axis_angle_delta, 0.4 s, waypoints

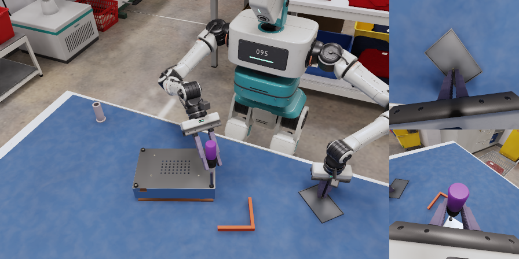R 621 21 231, 46 55 -70, 77 -64 0, 36. L 405 377 16, -5 -2 -100, 36 -93 0, 8. Base. Camera 1268 360 1111, -61 -38 -70, -49 87 -5

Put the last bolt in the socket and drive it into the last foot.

right position: 0.1 0.0 -0.3; rotation: 0.43 0.81 -0.40 0.5; gripper: 0.0
left position: 0.0 0.1 -0.2; rotation: 0.23 0.69 0.69 0.6; gripper: 0.0
base: 0.0 0.0 0.0
